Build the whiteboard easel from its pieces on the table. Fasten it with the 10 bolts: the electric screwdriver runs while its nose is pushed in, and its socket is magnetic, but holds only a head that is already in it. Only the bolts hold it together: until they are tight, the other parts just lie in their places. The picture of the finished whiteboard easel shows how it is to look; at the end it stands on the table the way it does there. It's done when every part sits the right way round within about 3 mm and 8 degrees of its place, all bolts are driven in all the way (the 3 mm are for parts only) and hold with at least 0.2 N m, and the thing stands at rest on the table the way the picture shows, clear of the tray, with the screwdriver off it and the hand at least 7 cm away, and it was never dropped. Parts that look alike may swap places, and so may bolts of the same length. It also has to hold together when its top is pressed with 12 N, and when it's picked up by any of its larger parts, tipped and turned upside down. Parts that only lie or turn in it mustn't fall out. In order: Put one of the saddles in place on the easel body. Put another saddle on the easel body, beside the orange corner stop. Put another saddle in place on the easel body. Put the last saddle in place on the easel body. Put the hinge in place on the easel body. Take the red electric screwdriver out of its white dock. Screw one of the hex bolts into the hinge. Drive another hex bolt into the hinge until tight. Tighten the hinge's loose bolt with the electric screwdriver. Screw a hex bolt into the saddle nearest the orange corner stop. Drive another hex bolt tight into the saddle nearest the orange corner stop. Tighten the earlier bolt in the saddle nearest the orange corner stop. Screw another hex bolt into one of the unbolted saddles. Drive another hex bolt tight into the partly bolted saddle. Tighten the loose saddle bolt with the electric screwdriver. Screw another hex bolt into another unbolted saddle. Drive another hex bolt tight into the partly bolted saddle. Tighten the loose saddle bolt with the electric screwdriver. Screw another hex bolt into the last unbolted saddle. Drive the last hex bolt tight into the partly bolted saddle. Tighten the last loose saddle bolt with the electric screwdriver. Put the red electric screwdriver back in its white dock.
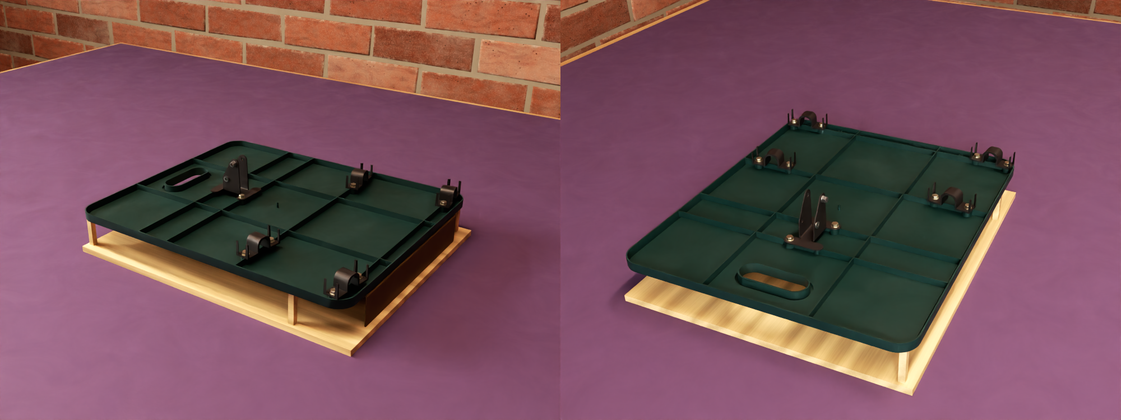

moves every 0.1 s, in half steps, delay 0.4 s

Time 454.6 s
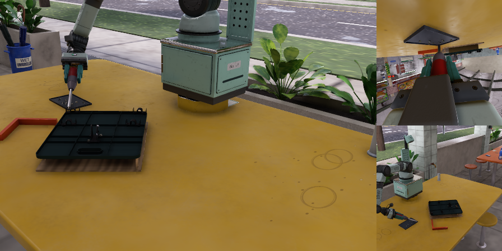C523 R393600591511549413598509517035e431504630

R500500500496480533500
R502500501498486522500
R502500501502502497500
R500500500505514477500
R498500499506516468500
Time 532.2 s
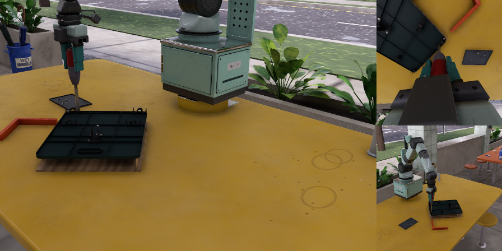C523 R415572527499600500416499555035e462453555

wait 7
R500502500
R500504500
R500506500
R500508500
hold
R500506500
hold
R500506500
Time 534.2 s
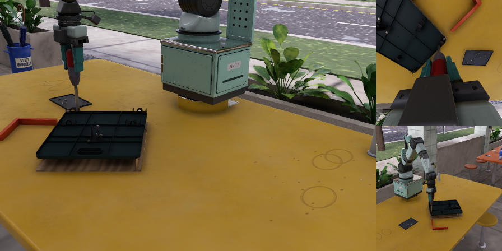C523 R415573527500600500416500555035e461453555

R500506500
hold
R500508500
hold
hold
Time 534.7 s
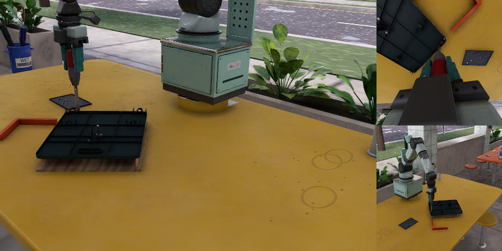C523 R415573527500600500416500555035e461453555

hold
hold
hold
R500508500
hold
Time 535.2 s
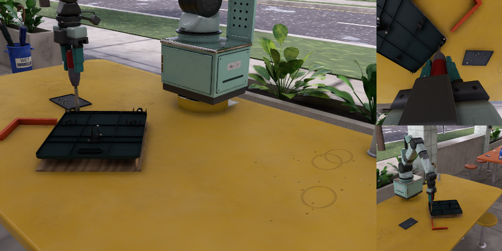C523 R415573527500600500416500555035e461453555

hold
hold
hold
hold
R500508500
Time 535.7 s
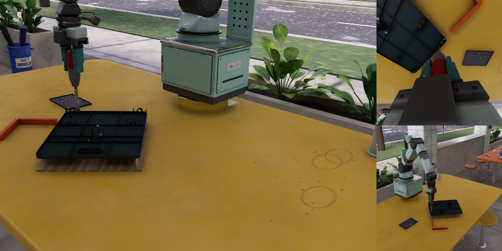C523 R415574527500600500416500555035e461454555

hold
hold
hold
hold
R500506500
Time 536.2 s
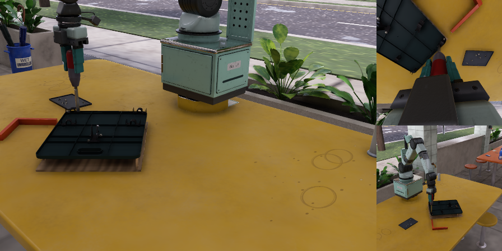C523 R415574527500600500416500555035e461454555

R500502500
R500498500
R500498500
R500500500
R500500500
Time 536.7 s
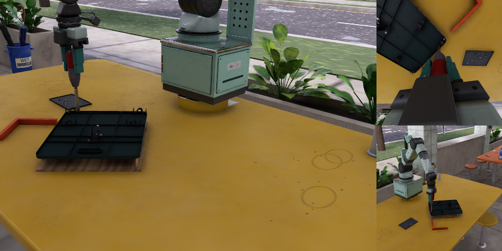C523 R415574527500600500416500555035e461453555

hold
hold
Re493500512
hold
hold
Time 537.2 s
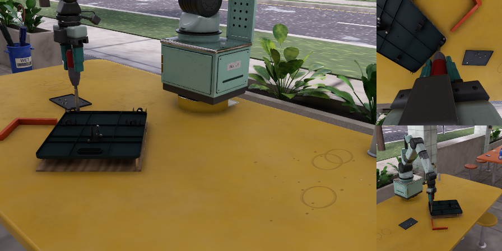C523 R415573527500600500416500555035e461453555

hold
hold
hold
hold
hold
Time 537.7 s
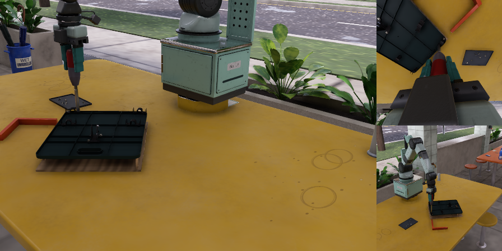C523 R415573527500600500416500555035e460453557

hold
hold
R499500502
R496502502498500496500
R491502506495500492500
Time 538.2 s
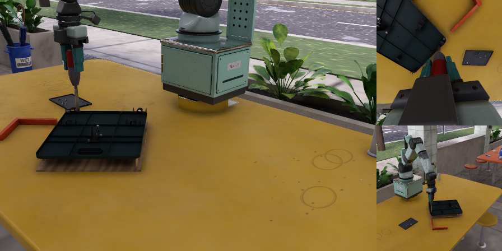C523 R415573527500600500416500555035e460453557

R488504509493500489500
R482504510491500485500
R478504512490500482500
R477506514490500482500
R477508514490500482500
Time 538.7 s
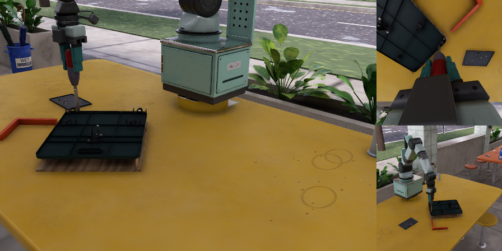C523 R414573528504600497416505554035e457454560

R477508514489500479500
R477510514490500482500
R477510514490500482500
R478512512490500482500
R478512512490500482500
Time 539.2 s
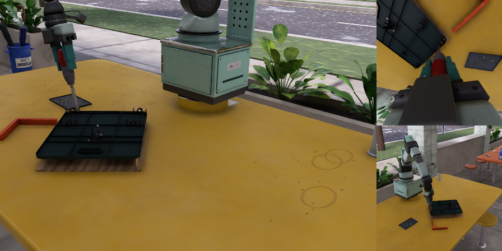C523 R408574531522597487419525553035e445462569

R481512512492500483500
R485510509494500487500
R492504505
R499498502500500500500
R499494502
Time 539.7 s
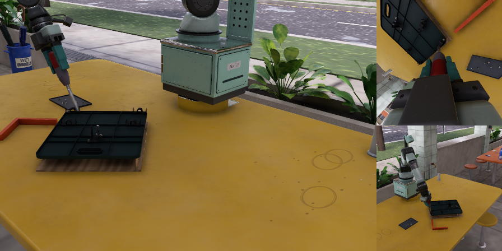C523 R402576535539589476426546549035e435473576

R499492502
R498490499
R498490499
R500492500
hold
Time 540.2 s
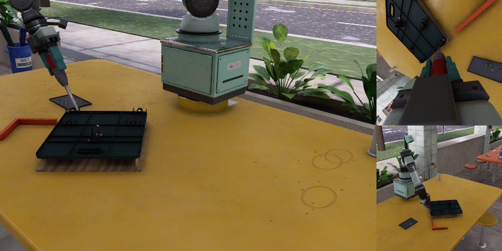C523 R400576536543587474428550548035e433475577

hold
hold
hold
hold
hold
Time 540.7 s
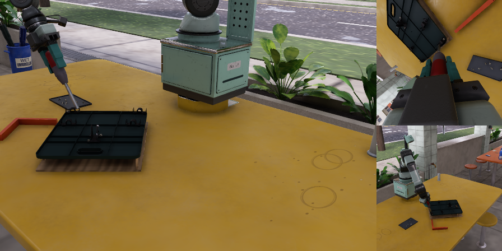C523 R401575535543587475428550548035e434474577

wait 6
R501492498502502501500
R504484498502502504500
R509476494508504510500
R515470488516510517500
R519466477523516528500
R523464470531520538500
R523470467530520539500
R517482473522518533500
R510494480514512523500
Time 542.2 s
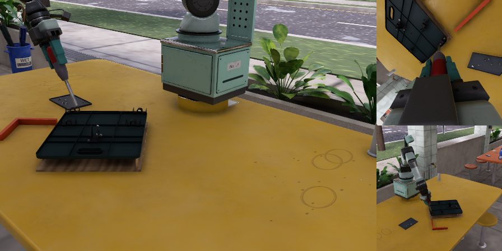C523 R403570533532592480426538556035e443463572

R503498483509508515500
R499502490506504509500
R499508497
R498510499
R498508499
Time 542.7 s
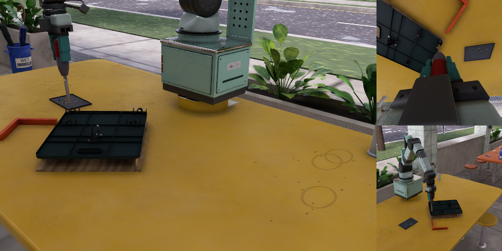C523 R407565526502600497430503571035e459453559

R500504500
R502504501
hold
hold
hold
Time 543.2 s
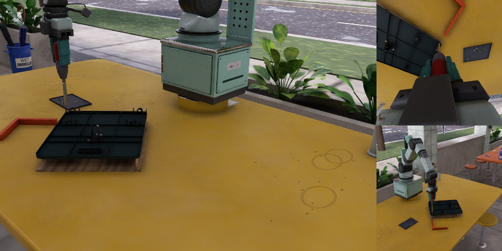C523 R407567525500600499431500572035e459454557

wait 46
R500502500
R500508500
R500510500
R500512500
R500510500
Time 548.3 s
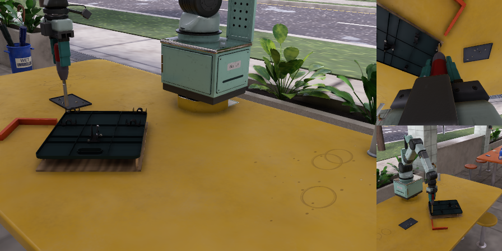C523 R407568526500600499431500572035e458455557

R497506501
hold
hold
hold
hold
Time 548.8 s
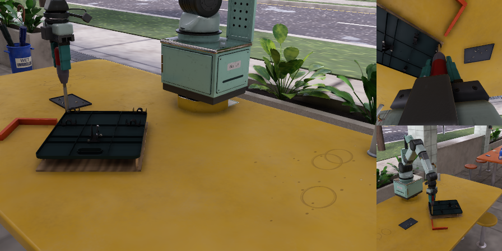C523 R407571526500600499431500572035e457456556

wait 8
R502500501
hold
R500500500
R500502500
R500502500
R500502500
R500504500
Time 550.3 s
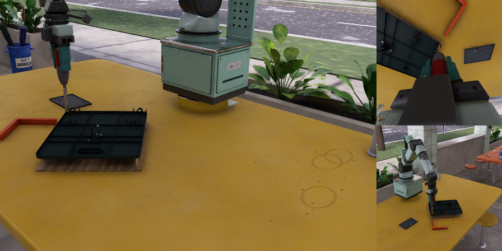C523 R407572526500600499431500572035e457456556

R500506500
R500508500
R500508500
R500508500
hold
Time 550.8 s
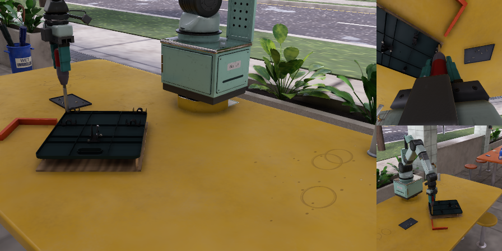C523 R407572526500600499431501572035e456456556

hold
R502500501
hold
R500500500
hold
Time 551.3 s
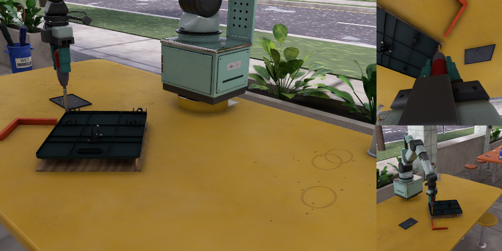C523 R407573526500600499431501572035e456457556

hold
hold
hold
hold
hold
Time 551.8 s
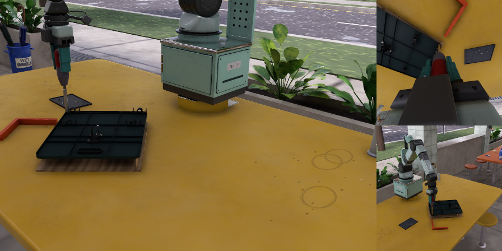C523 R407573526500600499431501572035e456457556

hold
hold
R500502500
R500504500
R500506500
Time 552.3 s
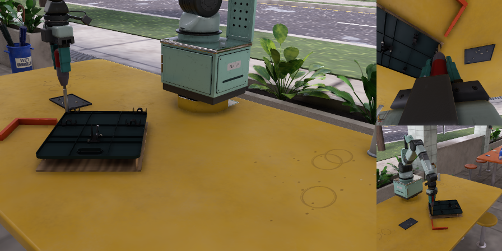C523 R407573526500600499431501572035e456457556

R500508500
hold
R502506501
hold
R500506500
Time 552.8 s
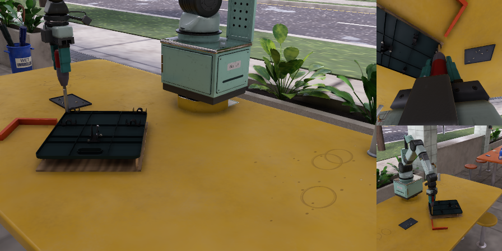C523 R407573526500600499431501572035e456457556

R500506500
hold
hold
R500508500
hold
